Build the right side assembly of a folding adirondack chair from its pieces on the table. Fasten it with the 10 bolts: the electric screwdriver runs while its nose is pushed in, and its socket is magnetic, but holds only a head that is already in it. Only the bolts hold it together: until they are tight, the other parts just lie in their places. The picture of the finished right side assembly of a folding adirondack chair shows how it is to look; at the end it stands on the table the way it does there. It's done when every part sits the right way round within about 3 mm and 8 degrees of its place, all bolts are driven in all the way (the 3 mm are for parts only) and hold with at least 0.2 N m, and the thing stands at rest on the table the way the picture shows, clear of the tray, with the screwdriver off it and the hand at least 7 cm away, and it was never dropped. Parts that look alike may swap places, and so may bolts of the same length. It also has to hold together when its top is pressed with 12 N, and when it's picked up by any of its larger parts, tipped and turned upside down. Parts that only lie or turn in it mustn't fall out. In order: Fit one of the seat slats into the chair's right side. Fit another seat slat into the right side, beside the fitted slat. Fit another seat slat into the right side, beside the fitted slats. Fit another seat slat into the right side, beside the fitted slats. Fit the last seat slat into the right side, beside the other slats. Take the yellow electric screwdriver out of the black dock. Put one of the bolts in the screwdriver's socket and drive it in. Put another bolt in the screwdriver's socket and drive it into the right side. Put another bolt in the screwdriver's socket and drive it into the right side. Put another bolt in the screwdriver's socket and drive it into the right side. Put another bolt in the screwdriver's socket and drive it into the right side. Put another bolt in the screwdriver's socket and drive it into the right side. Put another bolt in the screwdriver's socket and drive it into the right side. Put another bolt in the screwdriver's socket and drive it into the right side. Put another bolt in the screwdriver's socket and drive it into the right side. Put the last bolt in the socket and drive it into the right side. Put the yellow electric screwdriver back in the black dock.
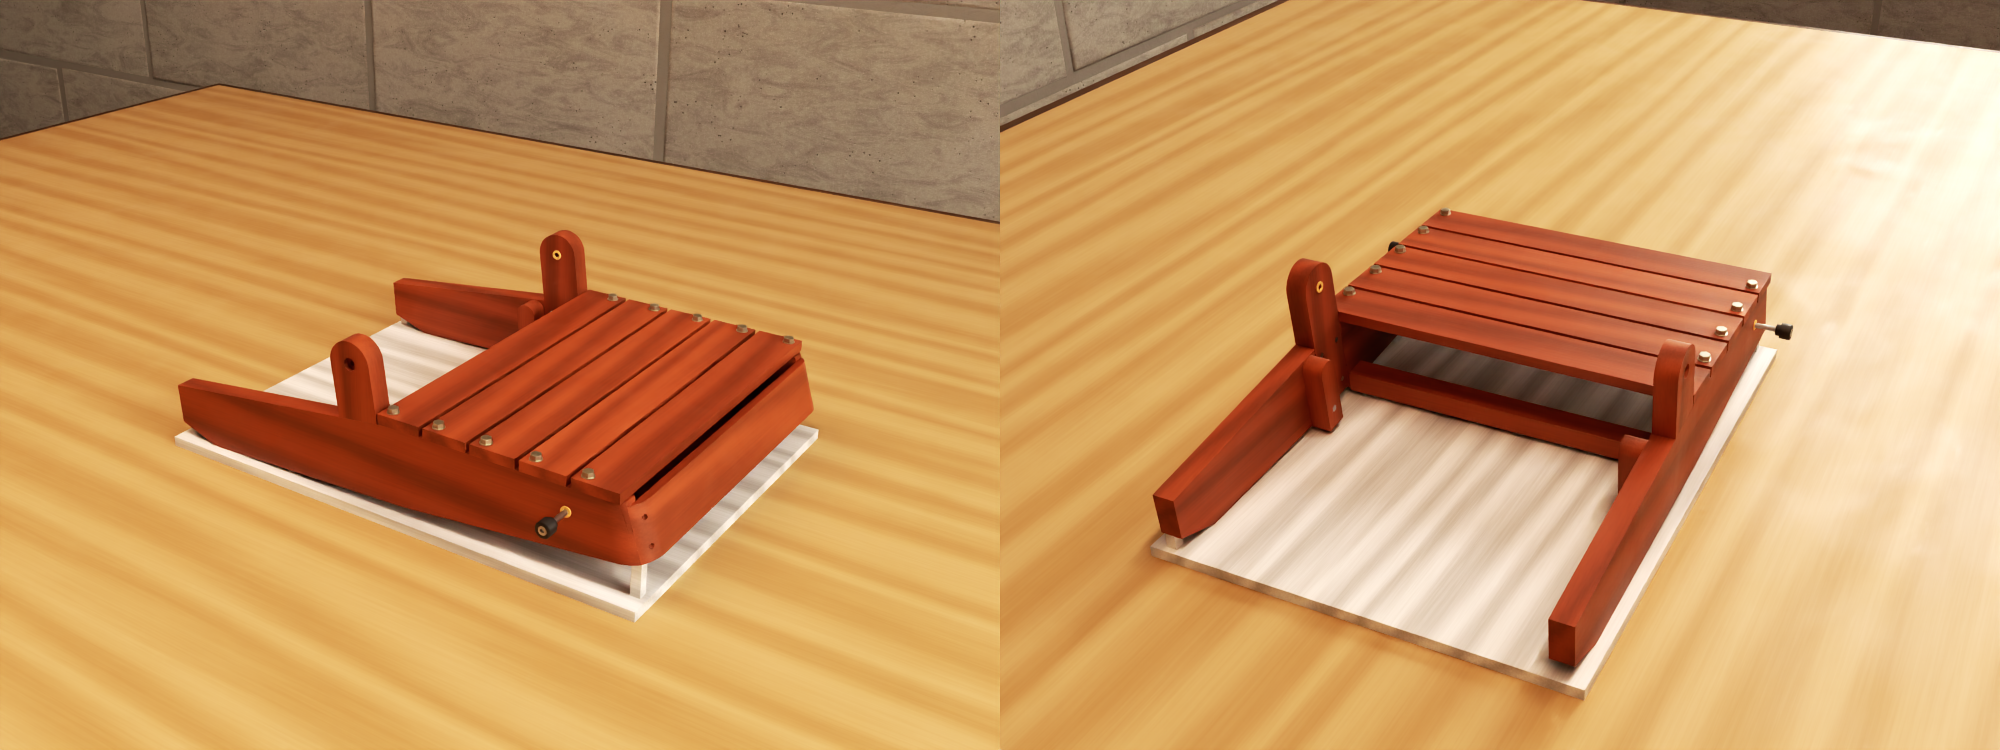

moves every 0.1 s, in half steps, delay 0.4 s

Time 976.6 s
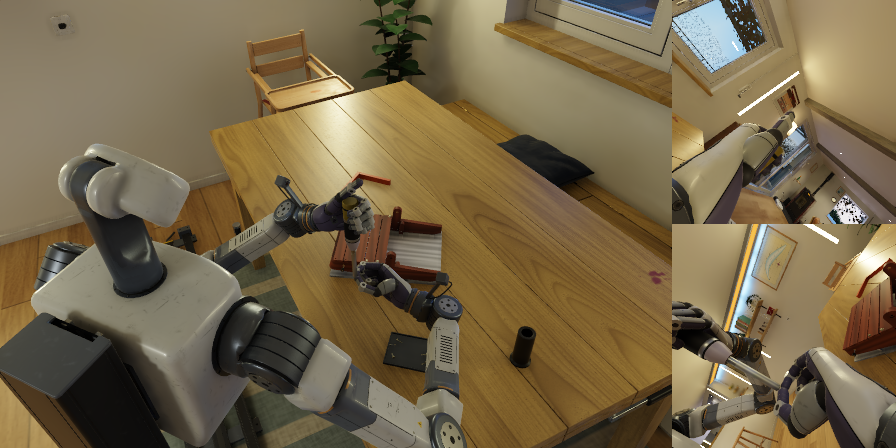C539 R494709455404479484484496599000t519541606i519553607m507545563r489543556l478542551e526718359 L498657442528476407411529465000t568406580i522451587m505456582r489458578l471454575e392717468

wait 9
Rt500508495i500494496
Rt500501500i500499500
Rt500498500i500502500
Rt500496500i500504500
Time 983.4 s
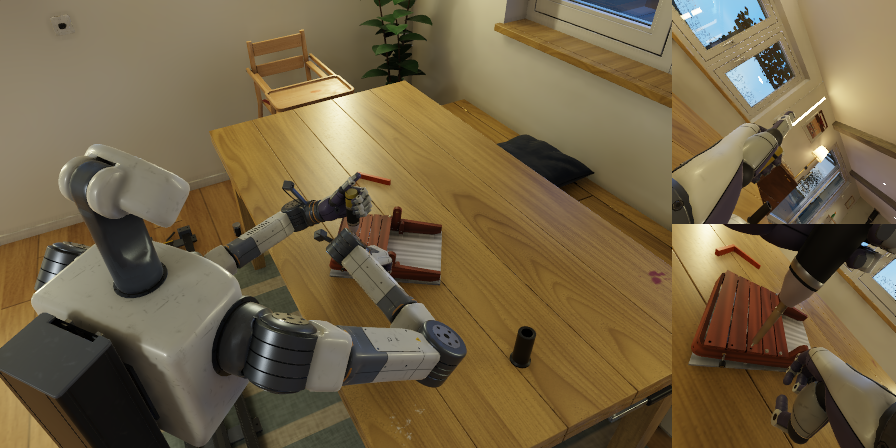C539 R505744489500600501565500576007t518531607i518563607m507544574r490541566l478539560e531703397 L502689496552476418423529443000t568406580i522451587m505456582r489458578l471454575e397714468

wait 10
L500502500
L502506500e501494504
L502510500
L502510500
L500508500
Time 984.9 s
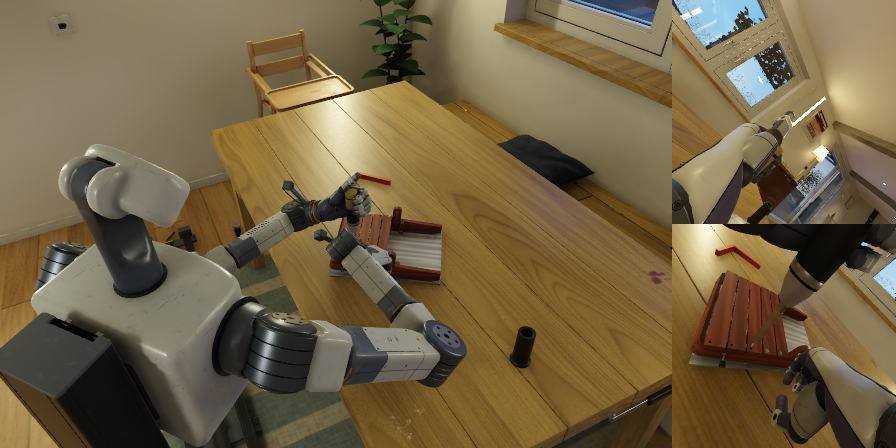C539 R505744488500600501565500576007t518531607i518563607m507544574r490541566l478539560e531703397 L502689496552476418423529443000t568406580i522451587m505456582r489458578l471454575e397714468

L500504500
hold
hold
hold
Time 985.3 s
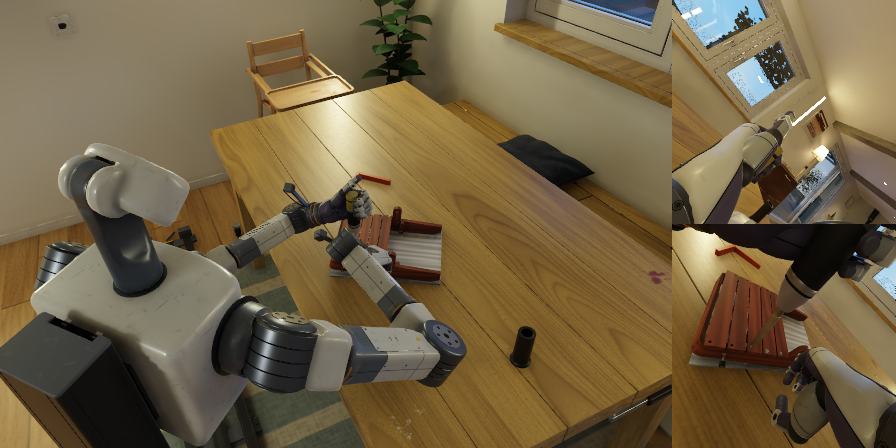C539 R505744489500600501565500576007t518531607i518563607m507544574r490541566l478539560e531703397 L502692496552476418423529443000t568406580i522451587m505456582r489458578l471454575e398714468

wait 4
L502502500
L502504502
L502504502
L500502500
hold
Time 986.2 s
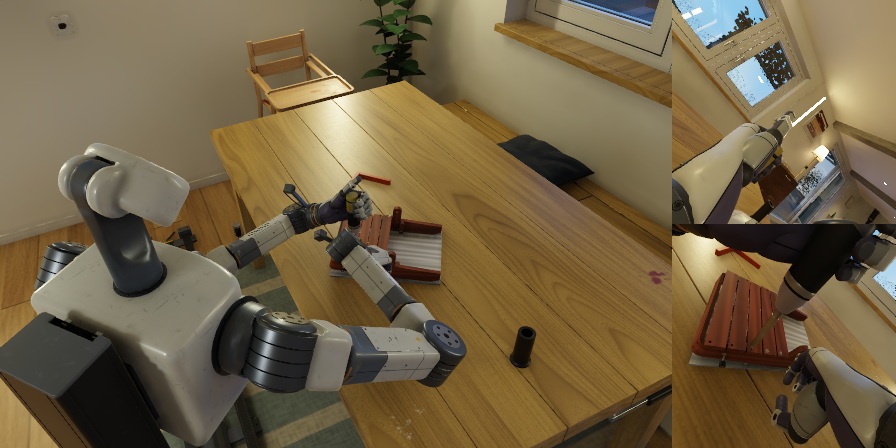C539 R505744489500600501565500576007t518531607i518563607m507544574r490541566l478539560e531703397 L502692496552476418423529443000t568406580i522451587m505456582r489458578l471454575e398714468

hold
hold
hold
hold
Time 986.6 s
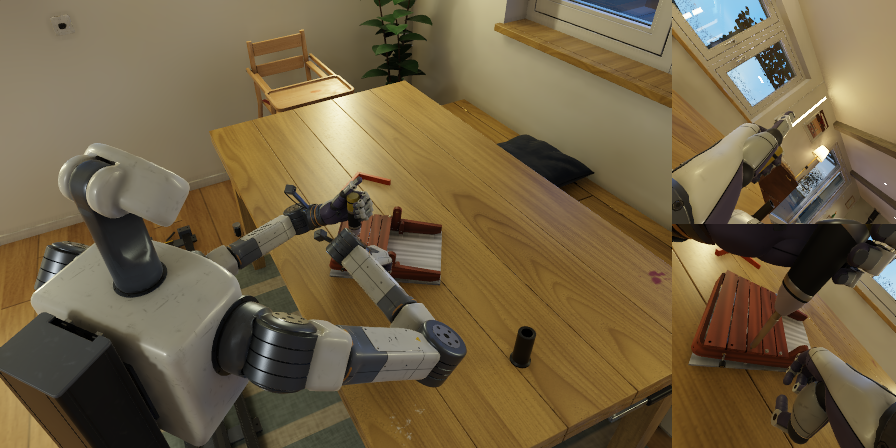C539 R505744488500600501565500576007t518531607i518563607m507544574r490541566l478539560e531703397 L502693496552476418423529443000t568406580i522451587m505456582r489458578l471454575e399714468

hold
hold
L500500500
L500502500
hold
L500502498
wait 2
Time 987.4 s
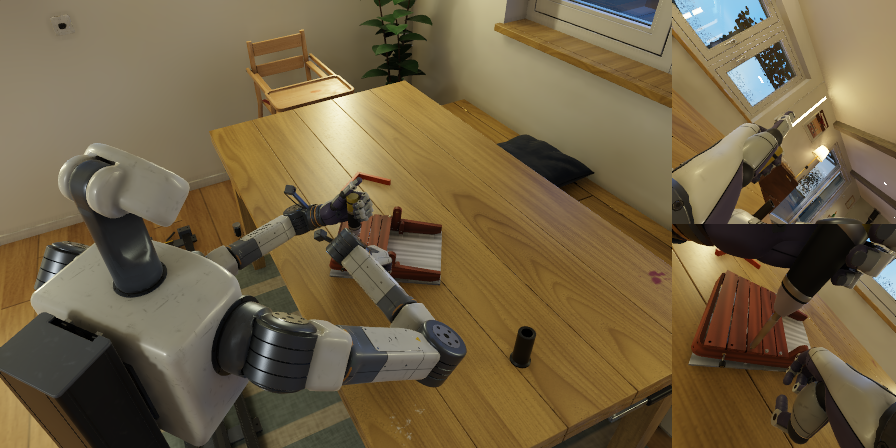C539 R505744488500600501565500576007t518531607i518563607m507544574r490541566l478539560e531703397 L502693496552476418423529443000t568406580i522451587m505456582r489458578l471454575e398714468

L500500500
L500502500e497496509
L500504500
hold
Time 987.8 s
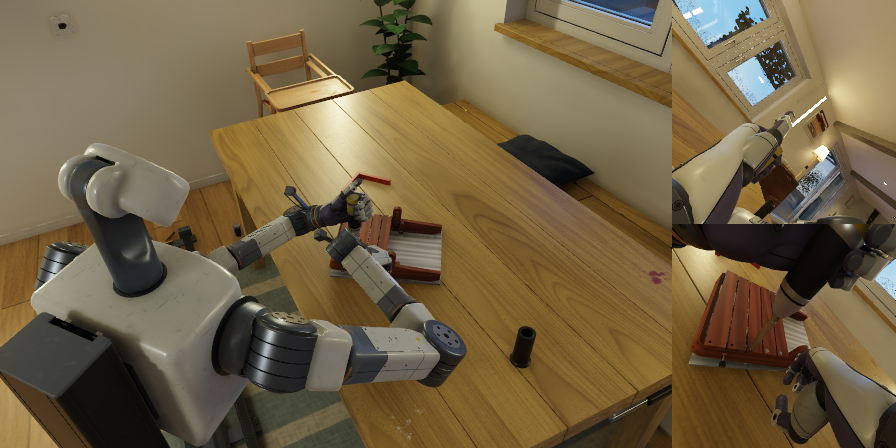C539 R505744488500600501565500576007t518531607i518563607m507544574r490541566l478539560e531703397 L502694496552476418423529443000t568406580i522451587m505456582r489458578l471454575e399714468

L500506500
L500508500
L500510502
L498510502
hold
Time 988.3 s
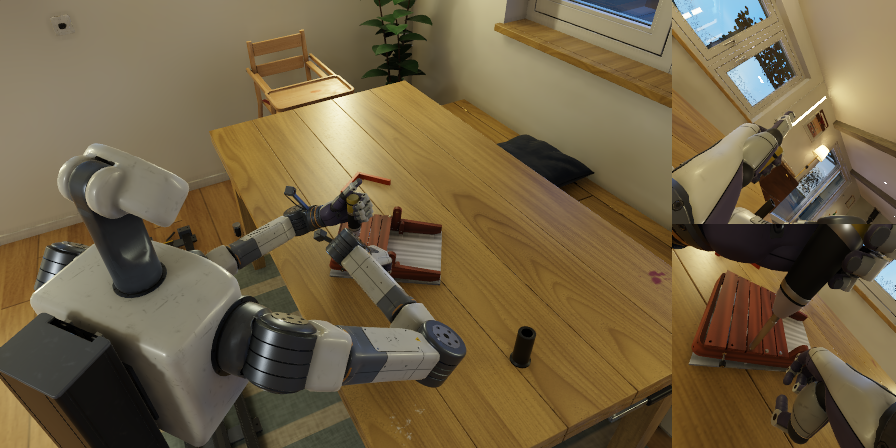C539 R505744488500600501565499576007t518531607i518563607m507544574r490541566l478539560e531703397 L502694496552476418423529443000t568406580i522451587m505456582r489458579l471454575e398713469

hold
L501508504
hold
L500508502
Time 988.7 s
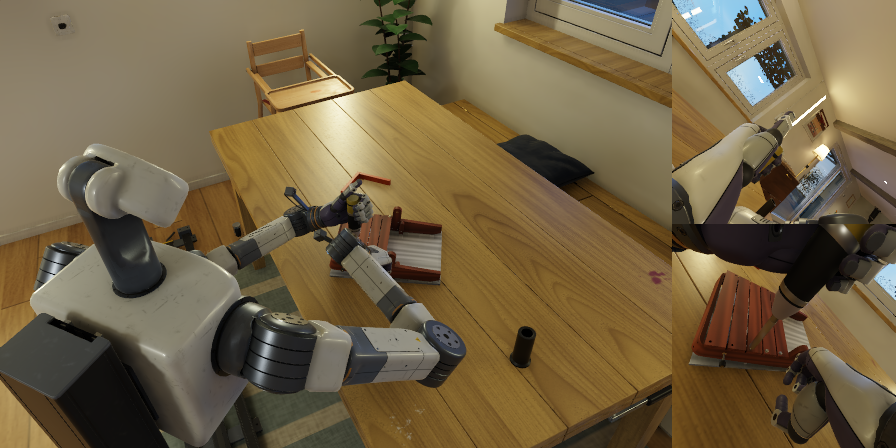C539 R505743488500600501565499576007t518531607i518563607m507544574r490541566l478539560e531703397 L502695496552477418423529444000t568406580i522451587m505456582r489458579l471454575e398713468

L500510502
hold
hold
hold
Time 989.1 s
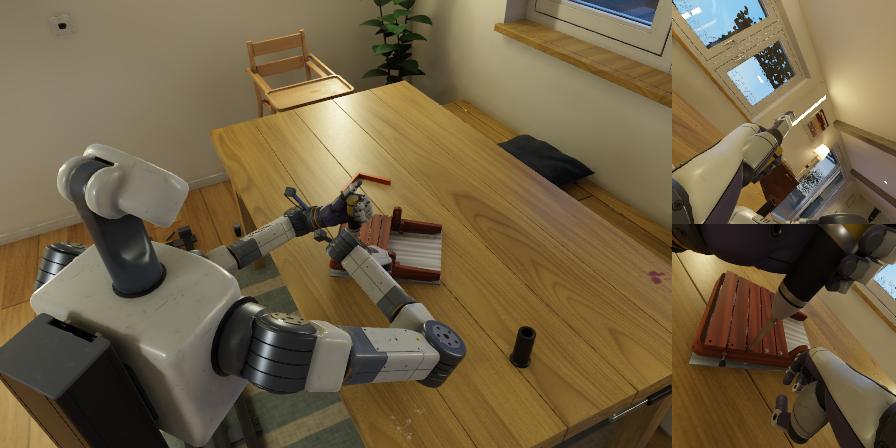C539 R505743488500600501565499576007t518531607i518563607m507544574r490541566l478539560e531703397 L502695496552477418423529443000t568406580i522451587m505456582r489458579l471454575e398713468

hold
hold
hold
hold
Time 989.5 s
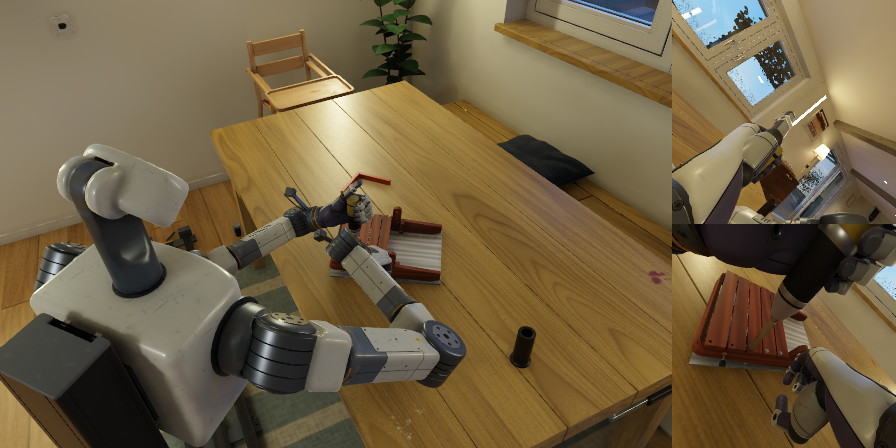C539 R505743488500600501565499576007t518531607i518563607m507544574r490541566l478539560e531703397 L502695496552477418423529443000t568406580i522451587m505456582r489458579l471454575e398713468

hold
L498508502
hold
hold
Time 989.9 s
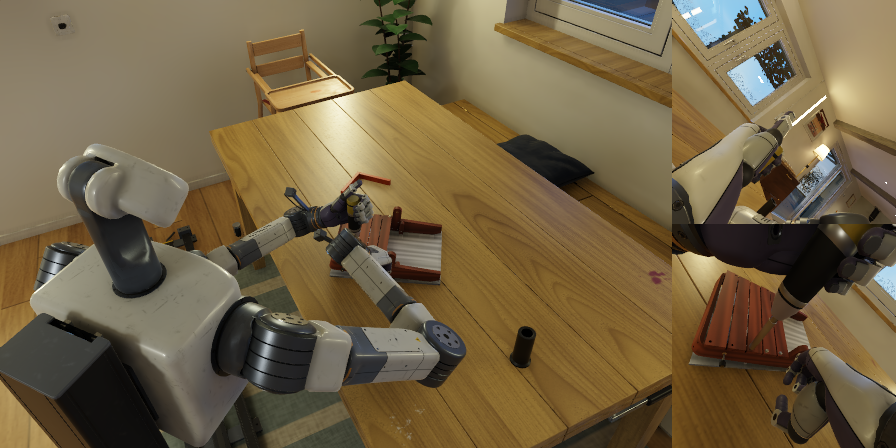C539 R505743488500600501565499576007t518531607i518563607m507544574r490541566l478539560e531703397 L502695496552477418423529443000t568406580i522451587m505456582r489458579l471454575e398713468

L500510502
hold
L500510500
hold
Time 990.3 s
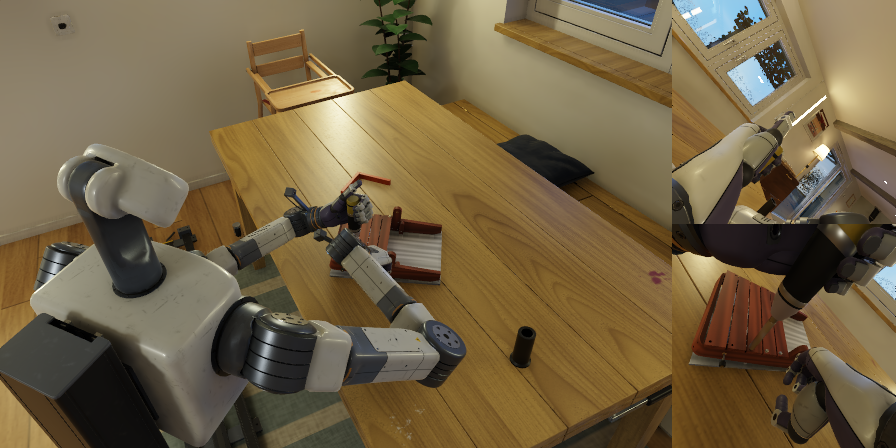C539 R505743488500600501565499576007t518531607i518563607m507544574r490541566l478539560e531703397 L502695496552477418423529443000t568406580i522451587m505456582r489458579l471454575e398713468

hold
hold
hold
hold
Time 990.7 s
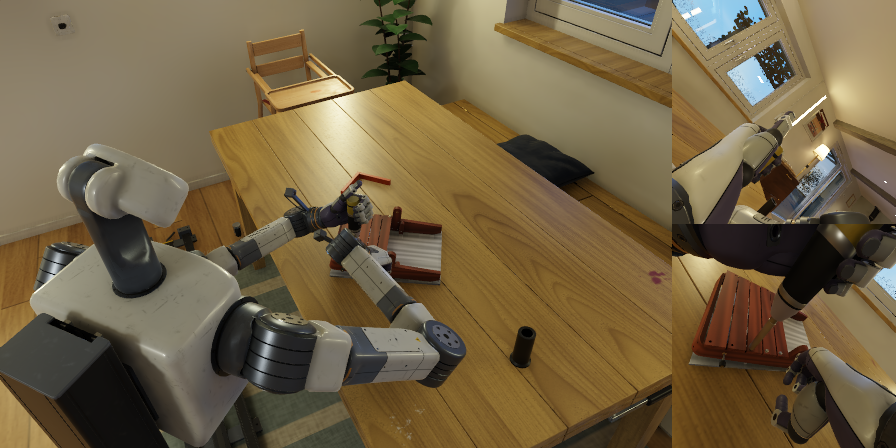C539 R505743488500600501565499576007t518531607i518563607m507544574r490541566l478539560e531703397 L502695495552477418423529444000t568406580i522451587m505456582r489458579l471454575e398713468

hold
hold
hold
hold
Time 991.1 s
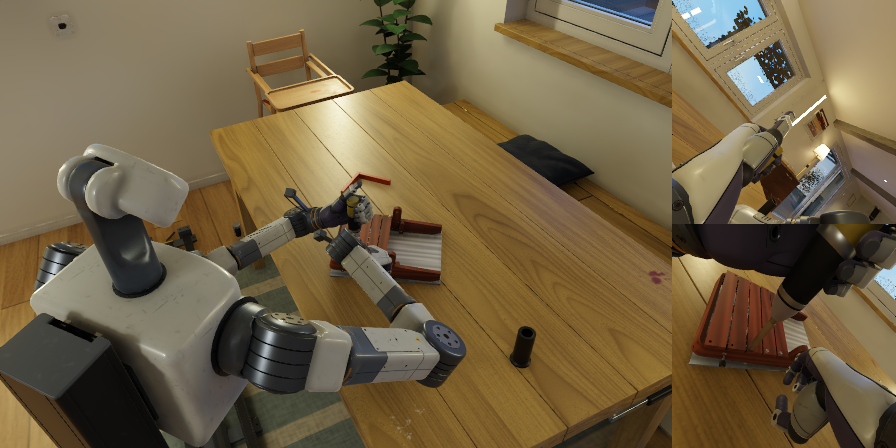C539 R505743488500600501565499576007t518531607i518563607m507544574r490541566l478539560e531703397 L502695495552477417423530444000t568406580i522451587m505456582r489458579l471454575e398714468

hold
L499508504
hold
hold
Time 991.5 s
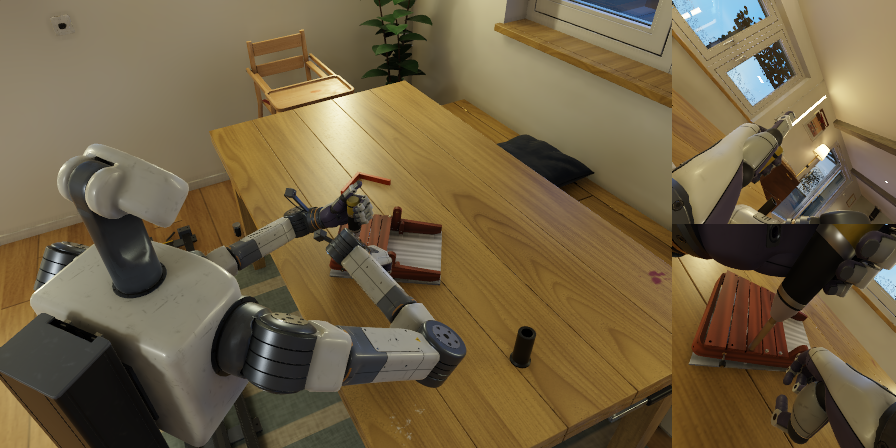C539 R505743488500600501565499576007t518531607i518563607m507544574r490541566l478539560e531703397 L502696495552477417423530444000t568406580i522451587m505456582r489458579l471454575e398714468

L500508502
hold
hold
hold
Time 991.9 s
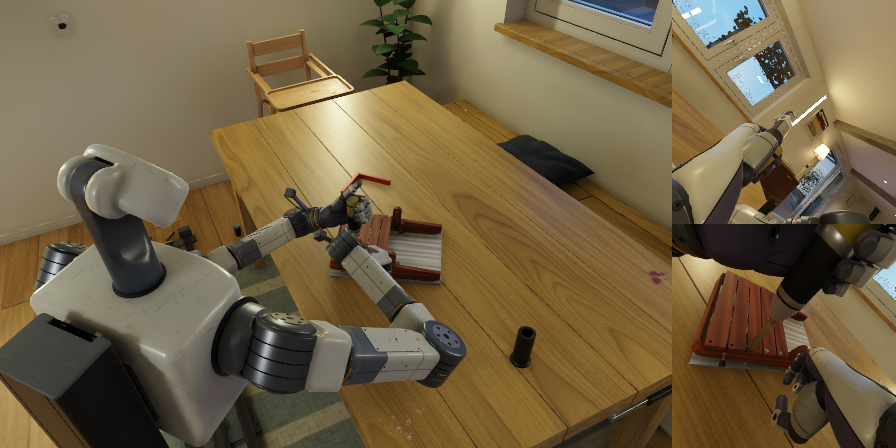C539 R505743488500600501565499576007t518531607i518563607m507544574r490541566l478539560e531703397 L502696496552477417423529444000t568406580i522451587m505456582r489458579l471454575e398713468

hold
hold
L500508502
hold
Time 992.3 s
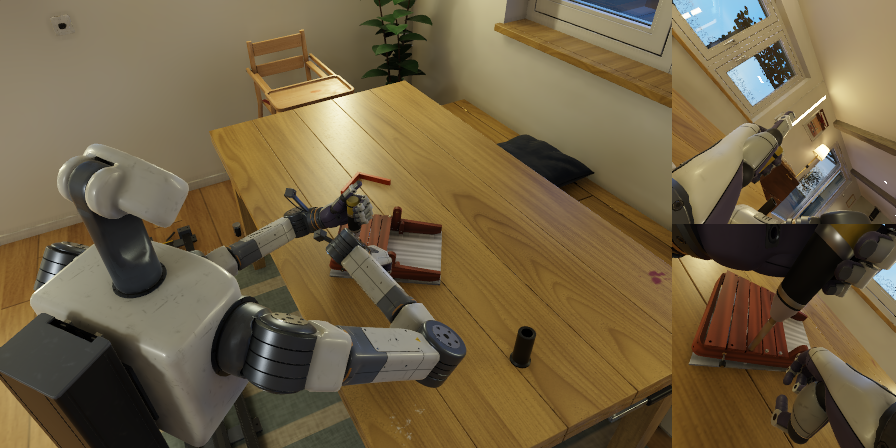C539 R505743488500600501565499576007t518531607i518563607m507544574r490541566l478539560e531703397 L502696496552477418423529444000t568406580i522451587m505456582r489458579l471454575e398713468

hold
L500508502
hold
L500510502
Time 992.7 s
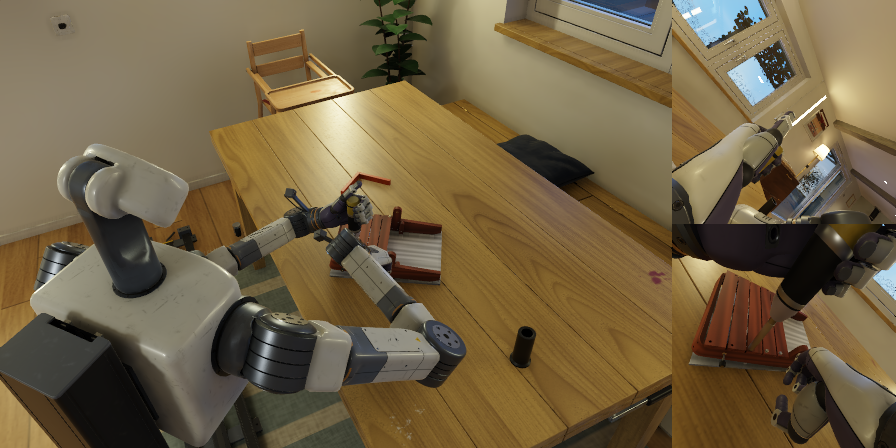C539 R505743488500600501565499576007t518531607i518563607m507544574r490541566l478539560e531703397 L502696496552477418423529443000t568406580i522451587m505456582r489458579l471454575e398713468

Lm500501495
hold
L500510502498502500500
hold
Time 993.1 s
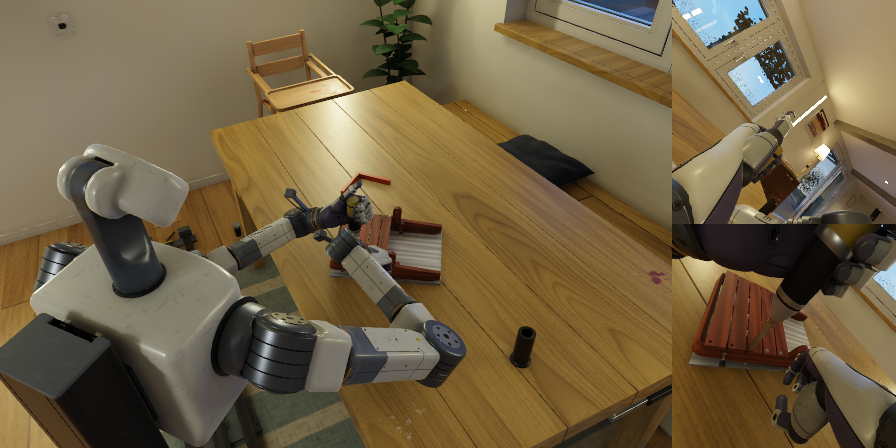C539 R505743488500600501565499576007t518531607i518563607m507544574r490541566l478539560e531703397 L502696496552477418423529443000t569407580i522450587m505455582r489458579l471454575e399713468

hold
hold
hold
hold
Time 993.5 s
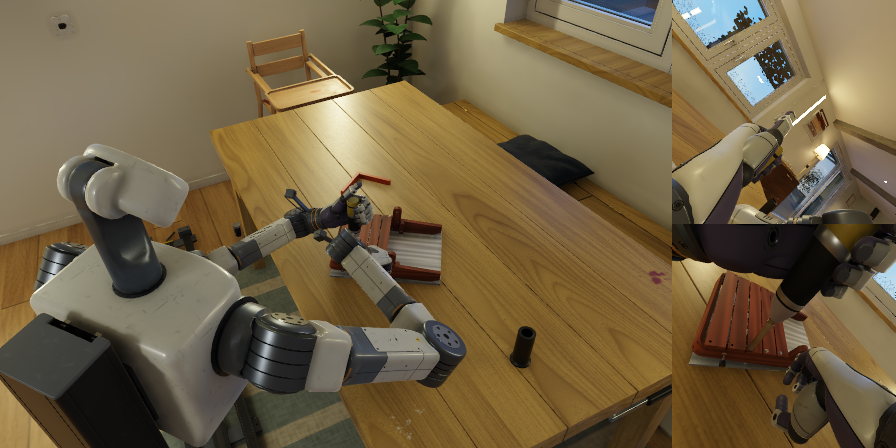C539 R505743488500600501565499576007t518531607i518563607m507544574r490541566l478539560e531703397 L502696496551477417423530444000t569407580i522450587m505456582r489458579l471454575e399713468

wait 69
R500500502 L498508502
R500496502 L500504502
R502492500 L500496502
R504486497498498500500t500499500i499501501 L500488502
R509486490498492500500t499490500i498510500 L500478502
R513486480500486502500t499491501 L500464502
R520490464501478504500t499492501e538478449 L500454498
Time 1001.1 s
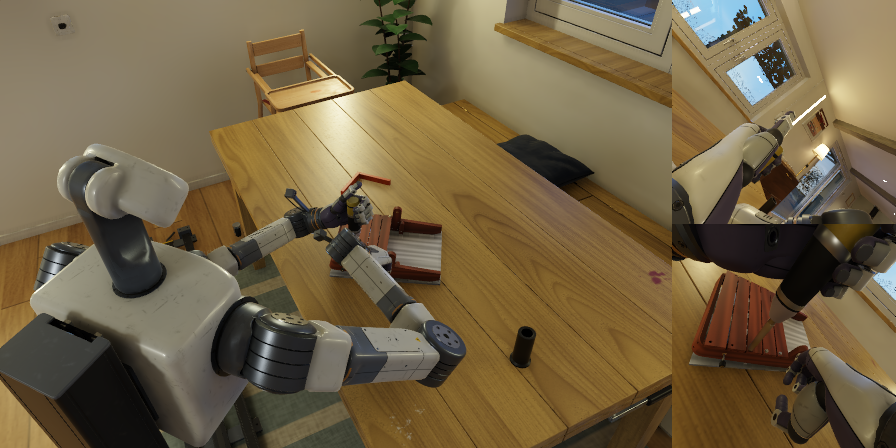C539 R505743488500600501565499576007t518531607i518563607m507544574r490541566l478539560e531703397 L502696496551477417423530444000t569407580i522451587m505456582r489458579l471454575e399713468

R528498451501472506500t500497500 L499454494
R535504443501466506500 L499456482502502500500e485500509
R539506441501462508500 L497456468502504500500
R541506440499460508500 L495454444500508500500
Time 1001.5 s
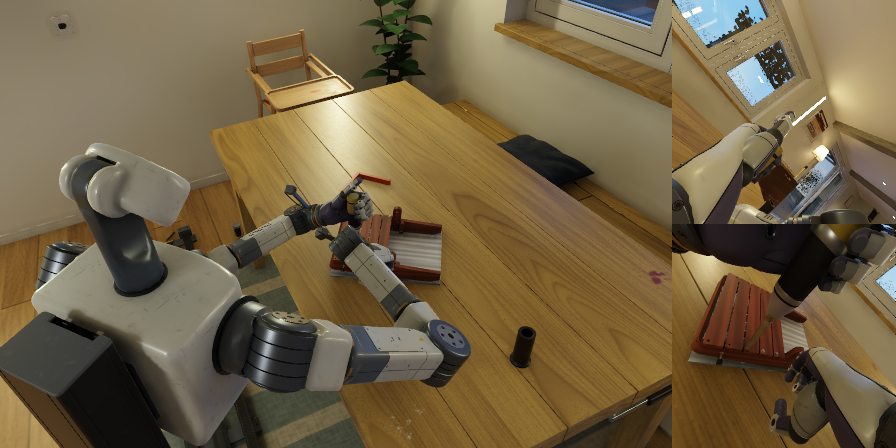C539 R507741487499600500561500579018t517524607i517570608m507544574r490541566l478539560e534701394 L502692496551476418423529443000t568407580i522451587m505456582r489458578l471454575e398713469

R543506440499460508500 L495452424500510500500
R540508438501462508500 L495452410500512500500
R540508436501462508500 L495450401502514500500e481512495
R540508434499460508500 L494448395502516500500
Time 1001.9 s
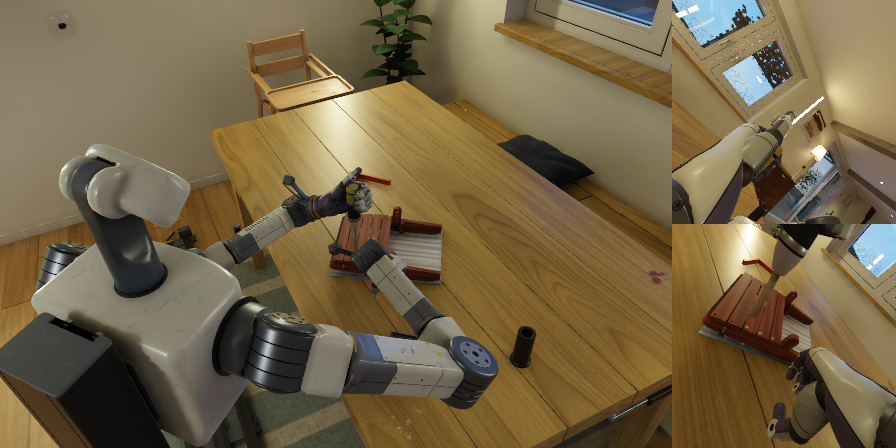C539 R513741476496600500542502591022t517521607i517573607m507544574r490541566l478539560e542695379 L502684493550476417422529445000t568407580i522451587m505456582r489458578l471454575e396713470

R540508434499460508500 L494448392502516500500
R540510436501460508500 L492450392500514500500e492502499
R540510438501462506500 L490450394500514500500
R540508438501462506500 L490454406500514500500
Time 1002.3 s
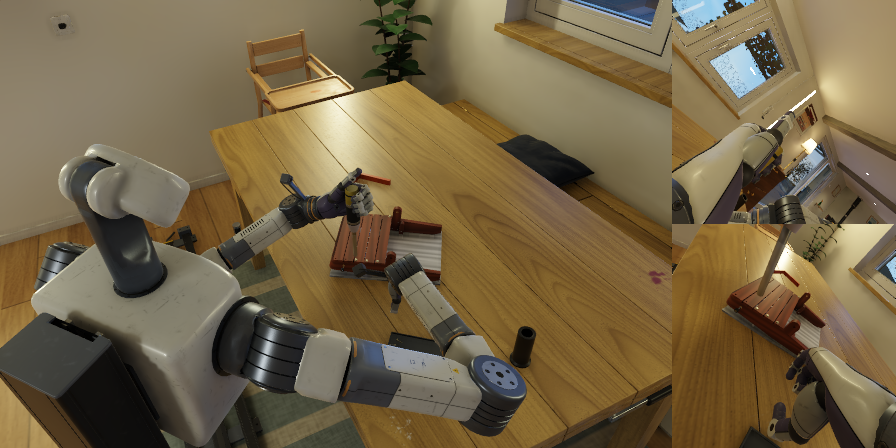C539 R521742464491600498516503599022t517521607i517573607m507544574r490541566l478539560e548686362 L501674476544476413418529451000t568407580i522451587m505456582r489458578l471454575e392717468

R538508437499460508500 L490458418502512500500
R538506439499460508500 L494468438502508500500
R537506441501460508500 L497478460502506500500
R531506446501464506500 L499490480
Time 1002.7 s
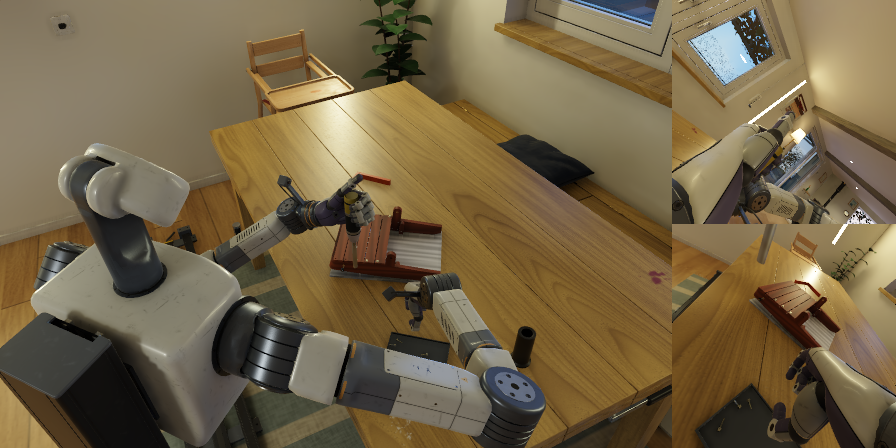C539 R529744451487599496489503599022t517521607i517573607m507544574r490541566l478539560e549677350 L499664455535476409414529459000t568407580i522451587m505456582r489458578l471454575e390718468

R528506453501468506500
R521504466501476504500
R514504477501484504500
R508502488
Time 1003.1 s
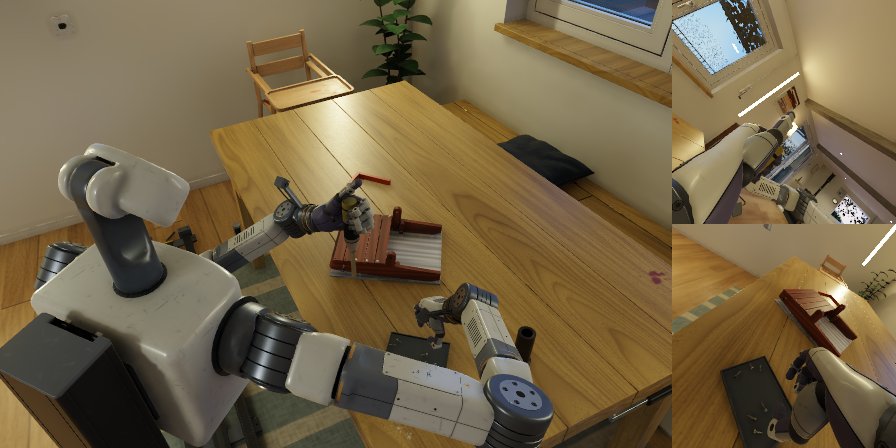C539 R536745439484598492463502593022t517521607i517573607m507544574r490541566l478539560e549672345 L498658442529476407411529465000t568407580i522451587m505456582r489458578l471454575e391717468

R503500495498496500500 L500498500
hold
hold
hold
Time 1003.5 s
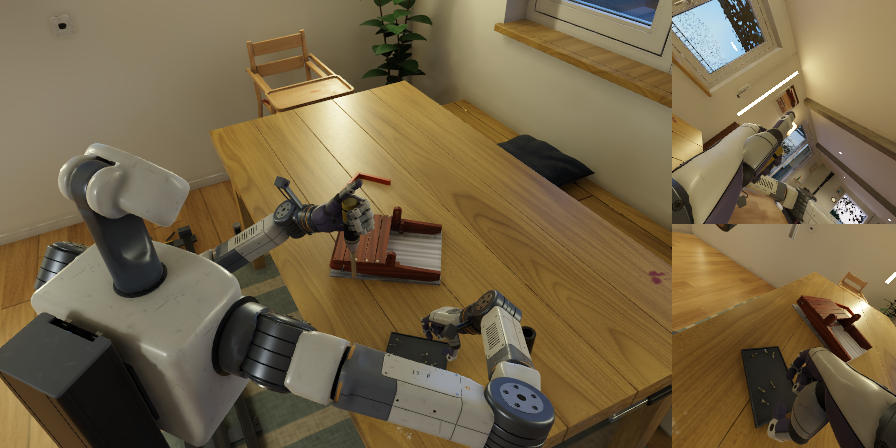C539 R541746432482598490448499585022t517521607i517573607m507544574r490541566l478539560e549672343 L498657441528476407411530465000t568407580i522451587m505456582r489458578l471454575e391717468

hold
hold
hold
hold
hold
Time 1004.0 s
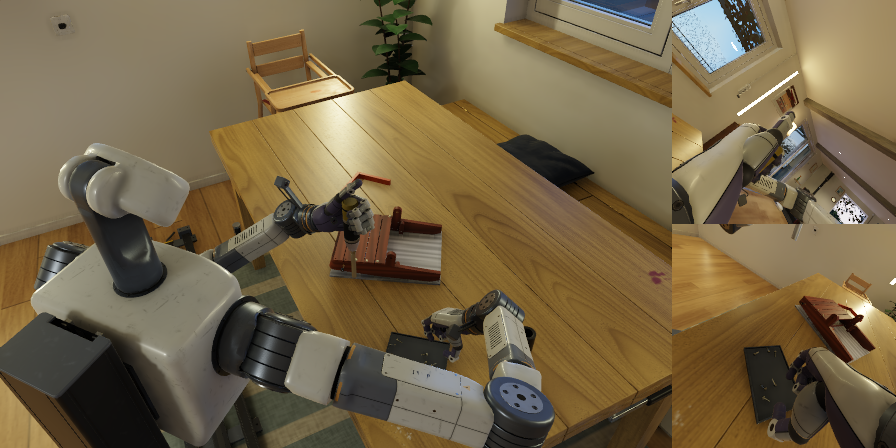C539 R541746431483598489446500584022t517521607i517573607m507544574r490541566l478539560e549672343 L498657441528476407411530465000t568407580i522451587m505456582r489458578l471454575e391717468

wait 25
R500502498t500505499i500495500
R498508498t500509500i501495500
R497516496t500507498i501494498m500500499r500500498l501500499
R493532495500502500500t501512496i502489495m500500497r500500497l501500497
R490546491t502516492i503484492r500500497
R491550493500502500500t502515494m500500497r500500497l501500497
R493544497t501511496i501491497m500500497r500500497l500500498
R496534499t501506499i501495501m500500497r500500497l500500498
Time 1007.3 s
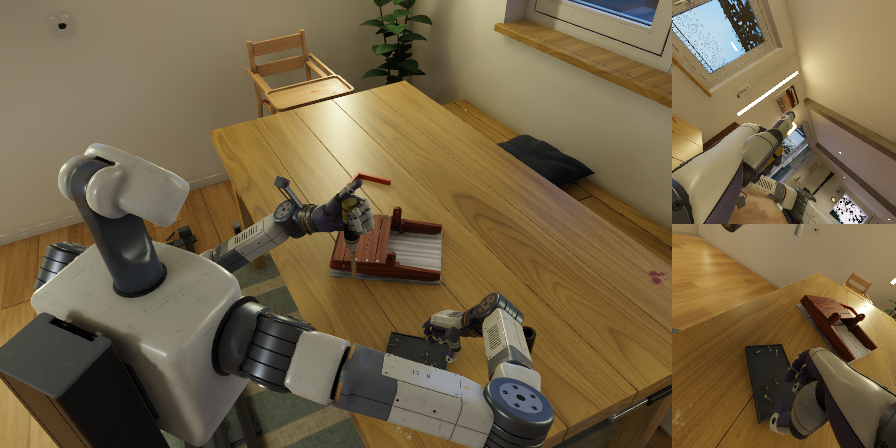C539 R541748430483598489446500584011t517529606i518567606m507544573r490541565l479539559e549672343 L498657441528476407411530465000t568407580i522451587m505456582r489458578l471454575e391717468

R498524498t501504499m500500497r500500497l500500498
R500516498t499490504i498507505m500500503r500500502l500500502
R502510498i498507505m499500506r500500503
R500508500i498507504
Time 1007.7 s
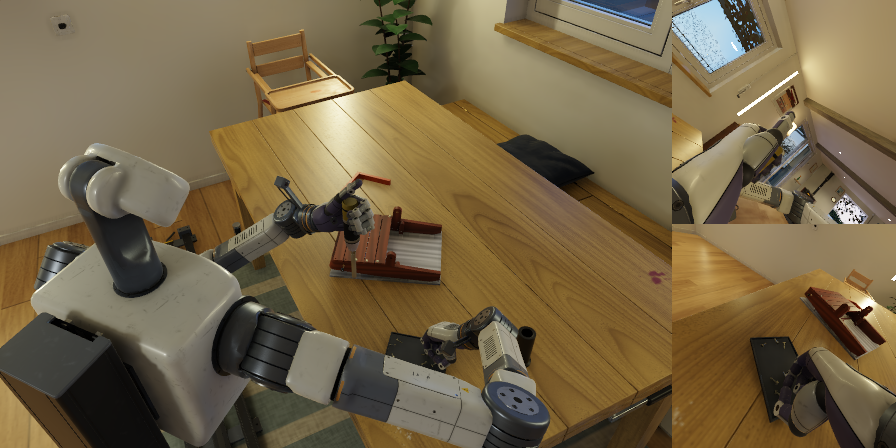C539 R540758430482598489447500585000t518542601i520555602m507544569r490541562l479539556e548676344 L498657441528476407411530465000t568407580i522451587m505456582r489458578l471454575e391717468

R500506502m500500502r500500502l500500502
Rt500499501m500500502r500500502l500500502
R500504500m500500501r500500502
Rr500500502
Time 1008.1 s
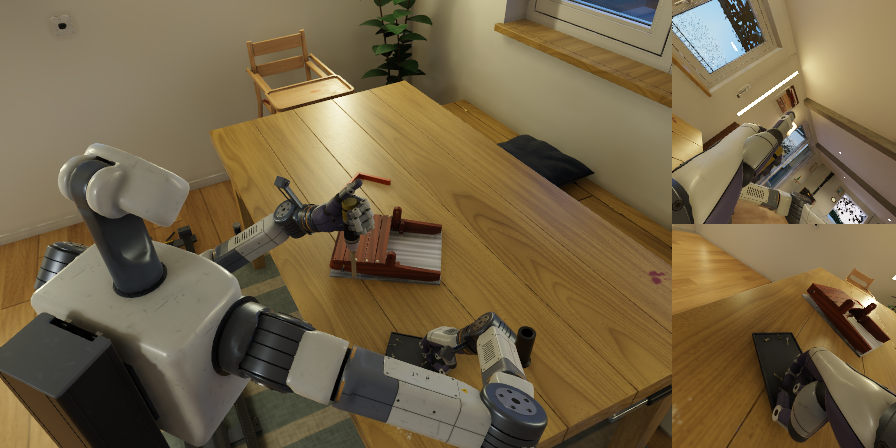C539 R540761429482598489448500585002t518534605i518560608m506543572r490540563l479539557e548678345 L498657441528476407411530465000t568407580i522451587m505456582r489458578l471454575e391717468

Rl500500501
hold
Ri499501500
hold
